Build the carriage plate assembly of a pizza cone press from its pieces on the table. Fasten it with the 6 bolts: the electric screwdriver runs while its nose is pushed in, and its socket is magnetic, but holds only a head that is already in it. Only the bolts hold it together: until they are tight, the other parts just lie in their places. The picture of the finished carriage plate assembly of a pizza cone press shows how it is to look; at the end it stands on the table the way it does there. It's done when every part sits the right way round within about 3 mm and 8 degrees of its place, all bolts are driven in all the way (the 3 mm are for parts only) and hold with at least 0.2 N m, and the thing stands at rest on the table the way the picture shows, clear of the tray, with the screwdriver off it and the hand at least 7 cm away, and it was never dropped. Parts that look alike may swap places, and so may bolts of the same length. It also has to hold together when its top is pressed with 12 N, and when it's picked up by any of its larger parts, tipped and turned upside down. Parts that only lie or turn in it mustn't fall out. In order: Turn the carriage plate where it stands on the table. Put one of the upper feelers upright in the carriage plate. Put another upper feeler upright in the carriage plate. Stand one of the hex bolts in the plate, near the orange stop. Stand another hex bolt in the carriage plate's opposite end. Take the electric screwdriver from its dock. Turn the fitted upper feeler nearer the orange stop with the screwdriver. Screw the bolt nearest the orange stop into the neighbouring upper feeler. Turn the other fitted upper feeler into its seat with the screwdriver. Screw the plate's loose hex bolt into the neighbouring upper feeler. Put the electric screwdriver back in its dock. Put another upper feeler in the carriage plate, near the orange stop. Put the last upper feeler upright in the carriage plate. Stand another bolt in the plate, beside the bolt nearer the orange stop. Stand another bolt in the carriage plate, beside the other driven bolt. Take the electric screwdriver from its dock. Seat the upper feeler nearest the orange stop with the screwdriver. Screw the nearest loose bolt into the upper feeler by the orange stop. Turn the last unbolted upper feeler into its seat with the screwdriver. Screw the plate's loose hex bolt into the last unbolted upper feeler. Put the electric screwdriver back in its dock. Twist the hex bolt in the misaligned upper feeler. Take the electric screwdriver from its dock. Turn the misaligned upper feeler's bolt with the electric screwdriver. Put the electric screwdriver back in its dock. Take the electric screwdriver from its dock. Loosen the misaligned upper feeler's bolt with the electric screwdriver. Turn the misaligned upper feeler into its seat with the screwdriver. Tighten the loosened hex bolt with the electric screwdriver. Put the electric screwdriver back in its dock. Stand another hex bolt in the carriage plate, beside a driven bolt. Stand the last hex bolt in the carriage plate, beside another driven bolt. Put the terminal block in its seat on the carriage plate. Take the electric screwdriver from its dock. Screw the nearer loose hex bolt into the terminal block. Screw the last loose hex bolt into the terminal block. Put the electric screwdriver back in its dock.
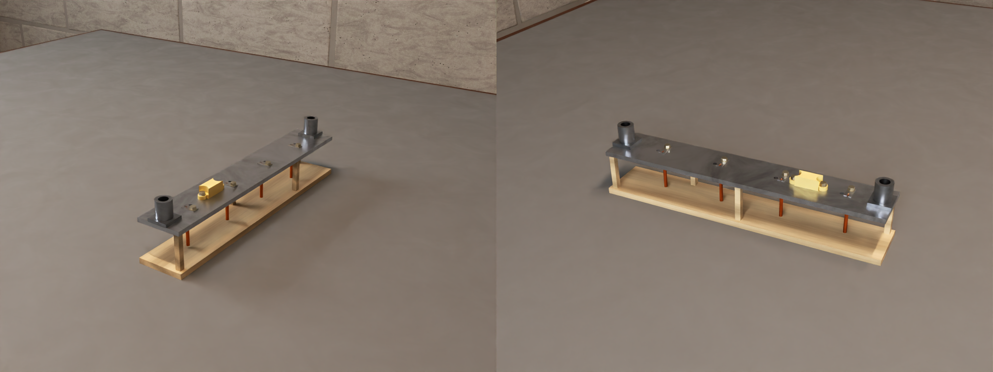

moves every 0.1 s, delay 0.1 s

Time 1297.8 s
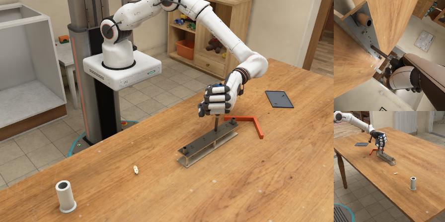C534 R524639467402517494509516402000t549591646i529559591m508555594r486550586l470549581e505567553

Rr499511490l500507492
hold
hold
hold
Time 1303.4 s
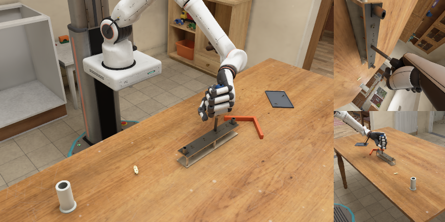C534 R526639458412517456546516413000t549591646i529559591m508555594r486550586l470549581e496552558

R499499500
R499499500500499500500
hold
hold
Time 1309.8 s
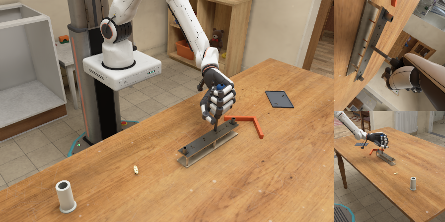C534 R534639450443517420582516445000t549591646i529559591m508555593r486550586l469549581e484541561

R499499499500497500500
R500499498500497500500
R500499498500496500500
R500499499500496500500
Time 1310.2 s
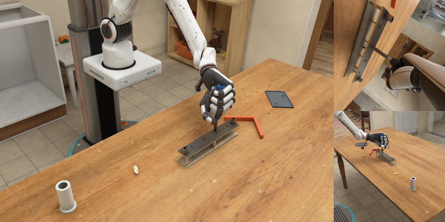C534 R534639450447518417585516449000t549591646i529559591m508555593r486550586l469549581e482541561

R501499500500497500500
Rm500508490
hold
R499499500
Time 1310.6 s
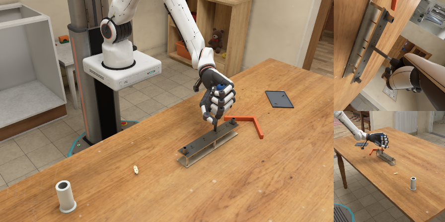C534 R535639449450517415586516452000t549591646i529559591m508555593r486550586l469549581e481540561

hold
hold
R500499500500499500500
R501499499500498500500
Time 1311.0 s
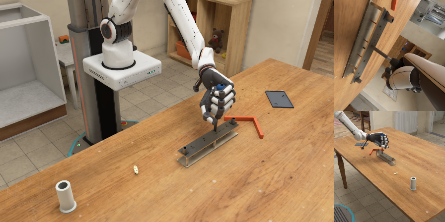C534 R535639449450518415586516452000t549591646i529559591m508555593r486550586l469549581e481540561

R501499499500497500500
R501500500500496500500
R500500500500497500500r499510490
R499499500500497500500
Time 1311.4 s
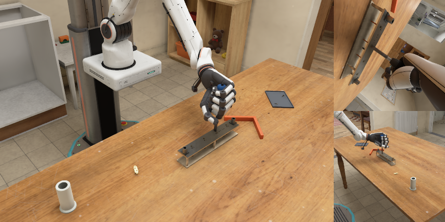C534 R536639449454517413589516457000t549591646i529559591m508555593r486550586l469549581e480540561

R499499500500497500500l500507492
R499499500499497500500
R500499499499497500500
R501500498500497500500
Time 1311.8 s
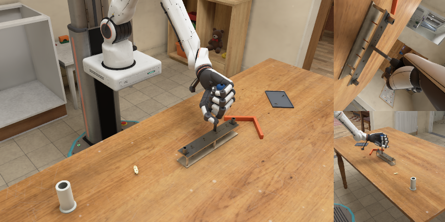C534 R536639449458517411590516460000t549591646i529559591m508555593r486550586l470549581e479539561

R501499498500497500500
R501499499500497500500i501508493r498511491l499507493
R500499500500497500500
hold
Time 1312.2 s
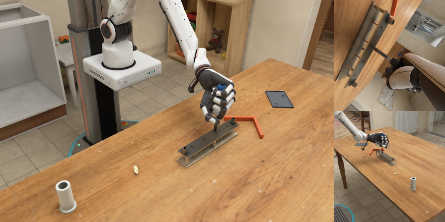C534 R538639448461517409592516464000t549591646i529559591m508555593r486550586l470549581e478539561

Rr499511491
hold
hold
hold
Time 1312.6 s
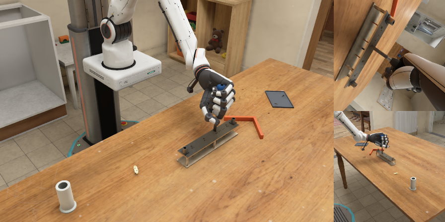C534 R538639448463517409592516465000t549591646i529559591m508555593r486550586l469549581e478538561

R501499500500499500500
R502499500500498500500
R501500500500497500500
R500500500500497499500
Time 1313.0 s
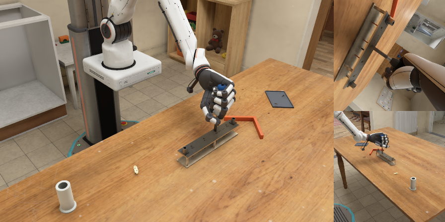C534 R538639448464517408593516467000t549591646i529559591m508555593r486550586l469549581e478538561

R500499501500497500500
R500499500500497500500
R500499500499497500500
R500499499499496500500
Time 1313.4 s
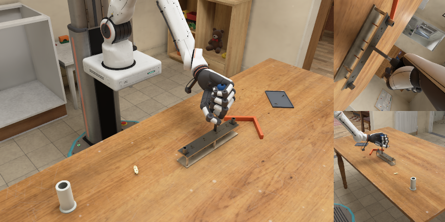C534 R539639448469518407594516471000t549591646i529559591m508555593r486550586l469549581e477538560

R500499498500496500500
R500499498500497500500
R501499500499497500500r499511492
R501499501
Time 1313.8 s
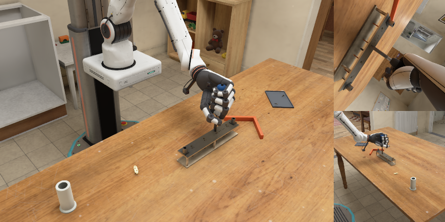C534 R540639447473517405596516476000t549591646i529559591m508555593r486550586l469549581e475538560

R500499501500499500500
hold
Rm501508490r499511491
hold
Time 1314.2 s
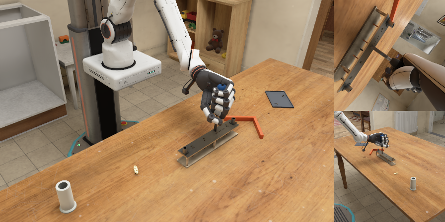C534 R541639447475517405596516477000t549591646i529559591m508555593r486551586l469549581e475538560

hold
hold
Rm500508490
hold
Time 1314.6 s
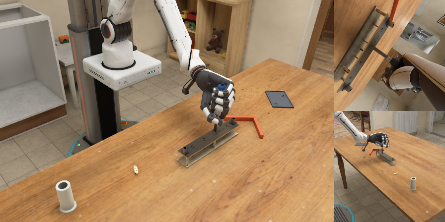C534 R541639447475517405596516477000t549591646i529559591m508555593r486551586l470549581e475537560

hold
hold
hold
hold
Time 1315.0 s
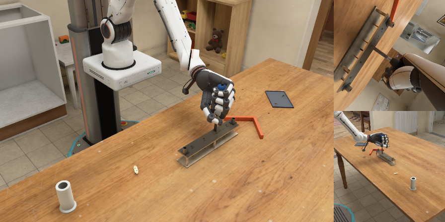C534 R541639447475517405596516477000t549591646i529559591m508555593r486551586l469549581e475538560

hold
hold
hold
hold
